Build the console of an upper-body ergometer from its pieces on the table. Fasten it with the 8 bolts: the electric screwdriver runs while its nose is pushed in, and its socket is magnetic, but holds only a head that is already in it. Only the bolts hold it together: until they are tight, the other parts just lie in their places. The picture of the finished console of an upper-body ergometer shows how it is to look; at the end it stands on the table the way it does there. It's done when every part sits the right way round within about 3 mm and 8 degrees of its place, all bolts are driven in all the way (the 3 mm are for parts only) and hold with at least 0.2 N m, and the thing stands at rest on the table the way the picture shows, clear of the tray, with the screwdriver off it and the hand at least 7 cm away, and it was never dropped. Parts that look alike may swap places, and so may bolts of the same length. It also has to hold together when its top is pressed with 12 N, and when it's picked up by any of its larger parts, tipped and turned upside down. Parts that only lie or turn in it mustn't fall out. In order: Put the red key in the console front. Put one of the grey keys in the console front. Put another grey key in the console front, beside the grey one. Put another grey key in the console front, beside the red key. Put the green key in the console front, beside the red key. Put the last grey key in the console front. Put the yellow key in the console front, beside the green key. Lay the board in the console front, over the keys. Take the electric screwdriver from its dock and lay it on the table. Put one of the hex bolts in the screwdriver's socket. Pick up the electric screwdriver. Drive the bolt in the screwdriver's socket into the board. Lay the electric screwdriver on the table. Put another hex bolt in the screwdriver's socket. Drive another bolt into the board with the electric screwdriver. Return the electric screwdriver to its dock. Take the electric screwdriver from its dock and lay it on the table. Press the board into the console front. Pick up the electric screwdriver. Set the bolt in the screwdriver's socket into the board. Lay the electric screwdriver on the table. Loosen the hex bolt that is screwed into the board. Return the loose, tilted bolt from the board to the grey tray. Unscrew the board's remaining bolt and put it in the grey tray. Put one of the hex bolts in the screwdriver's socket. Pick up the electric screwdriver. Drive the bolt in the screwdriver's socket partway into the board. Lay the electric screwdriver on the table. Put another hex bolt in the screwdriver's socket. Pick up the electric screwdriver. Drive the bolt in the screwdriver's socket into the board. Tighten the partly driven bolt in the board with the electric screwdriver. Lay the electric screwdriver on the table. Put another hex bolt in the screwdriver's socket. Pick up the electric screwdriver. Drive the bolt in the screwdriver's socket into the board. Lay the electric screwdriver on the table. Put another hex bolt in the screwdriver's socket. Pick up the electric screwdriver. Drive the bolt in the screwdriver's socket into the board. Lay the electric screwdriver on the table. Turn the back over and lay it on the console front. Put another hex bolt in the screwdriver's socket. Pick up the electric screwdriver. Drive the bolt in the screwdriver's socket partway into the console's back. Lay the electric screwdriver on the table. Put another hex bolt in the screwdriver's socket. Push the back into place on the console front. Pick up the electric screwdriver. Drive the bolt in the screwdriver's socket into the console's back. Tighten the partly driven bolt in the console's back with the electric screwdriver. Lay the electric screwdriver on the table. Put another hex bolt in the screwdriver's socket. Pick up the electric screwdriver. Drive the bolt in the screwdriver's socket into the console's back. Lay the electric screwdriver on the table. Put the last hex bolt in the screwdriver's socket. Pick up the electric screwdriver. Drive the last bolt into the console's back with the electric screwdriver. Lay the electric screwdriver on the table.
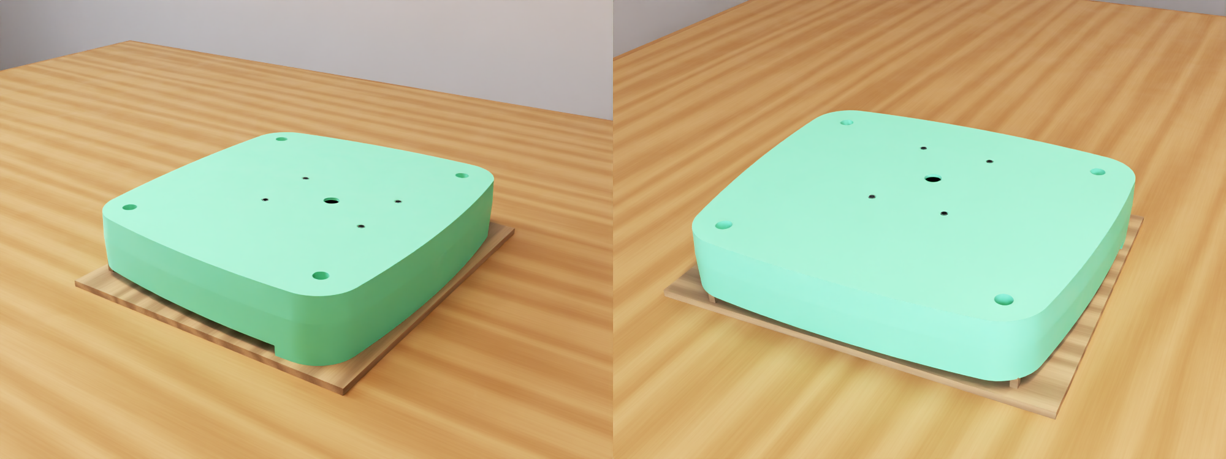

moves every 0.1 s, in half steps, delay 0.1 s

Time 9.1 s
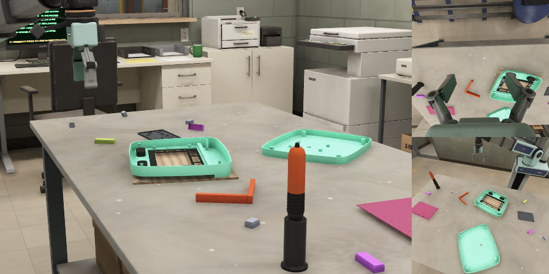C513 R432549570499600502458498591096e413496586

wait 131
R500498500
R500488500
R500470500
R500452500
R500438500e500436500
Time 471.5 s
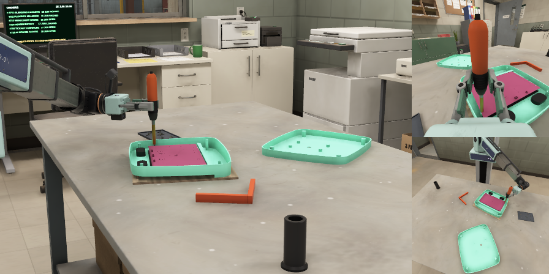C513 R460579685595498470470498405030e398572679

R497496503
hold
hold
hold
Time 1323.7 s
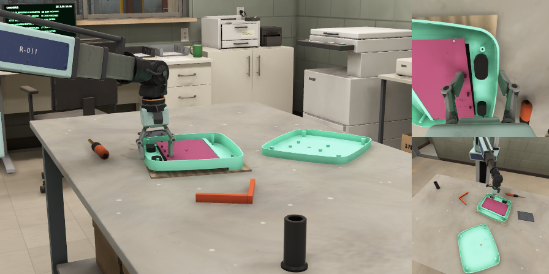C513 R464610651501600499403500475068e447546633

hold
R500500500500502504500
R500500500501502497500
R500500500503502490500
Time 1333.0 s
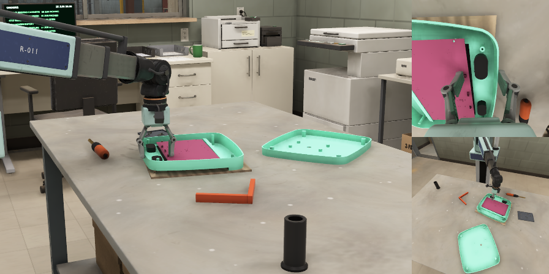C513 R464610651499600498403498475069e448545633

hold
hold
hold
hold
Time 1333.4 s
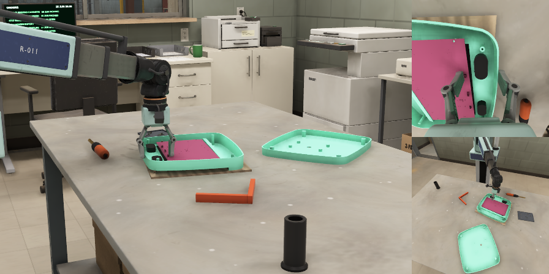C513 R464610651499600498403498475069e448545633

hold
hold
hold
hold
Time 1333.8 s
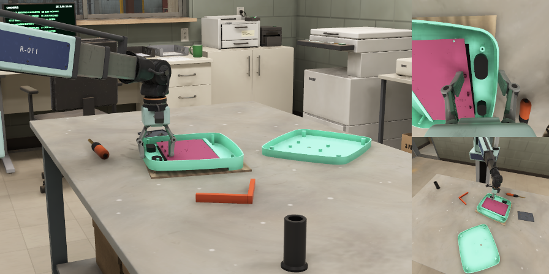C513 R464610651499600498403498475069e448545633

hold
hold
hold
hold
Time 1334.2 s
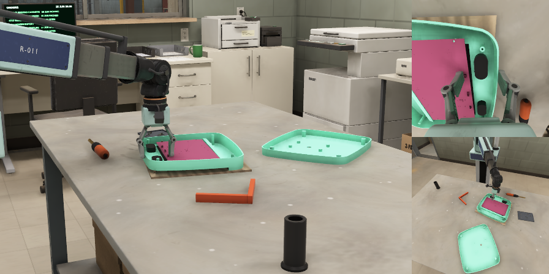C513 R464610651499600498403498475069e448545633

hold
hold
hold
hold
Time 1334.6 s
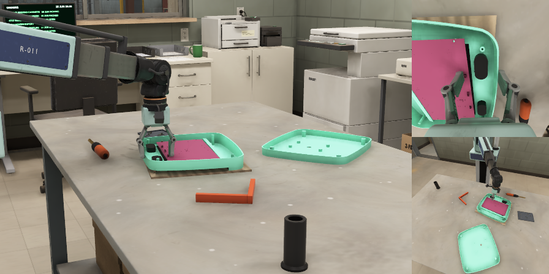C513 R464610651499600498403498475069e448545633

hold
hold
hold
hold
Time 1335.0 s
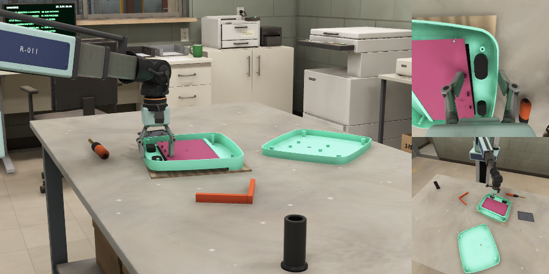C513 R464610651499600498403498475069e448545633

hold
hold
hold
hold
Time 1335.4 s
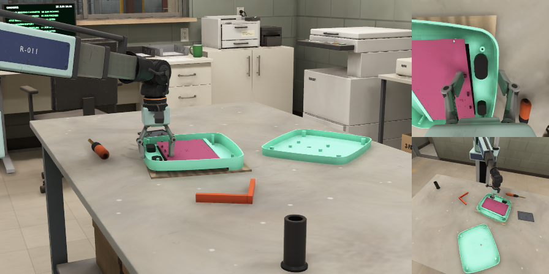C513 R464610651499600498403498475069e448545633

hold
hold
R500502500500500500515
hold
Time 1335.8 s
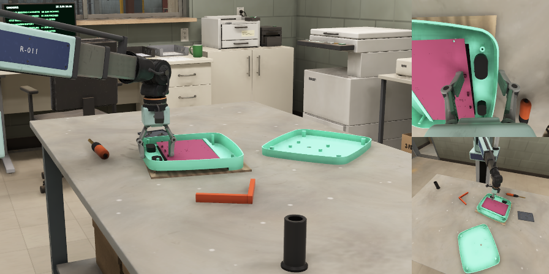C513 R464610651499600498403498475069e448545633

hold
hold
R500500500500500500460
R500500500500500500460
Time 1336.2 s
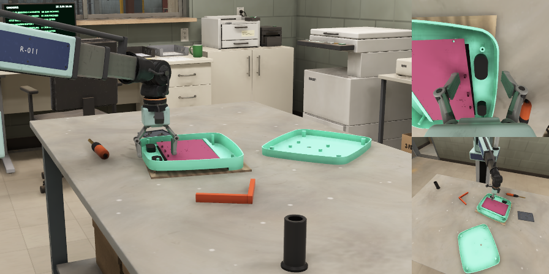C513 R464610651499600498403498475084e448546633

R500500500500500500460
R500500500500500500460
R500500500500500500460
R500500500500500500460
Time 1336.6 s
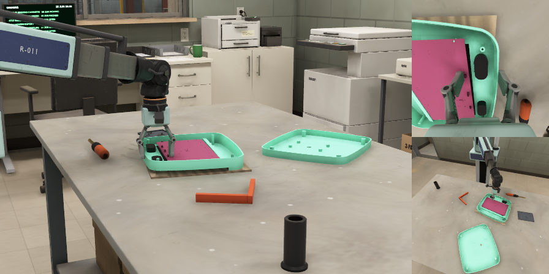C513 R464610651499600498403499475068e448545633

R500500500500500500460
hold
hold
hold
